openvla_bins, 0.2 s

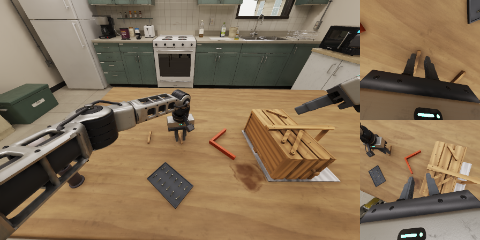R 342 -34 354, -27 32 91, 88 -30 37, 31. L 2 85 617, 0 78 62, -98 13 -16, 24. Base. Camera 484, 0 -78 -62

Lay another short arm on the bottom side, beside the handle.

128 128 128 128 128 128 72 131 134 133 128 128 128 55 128 128 128
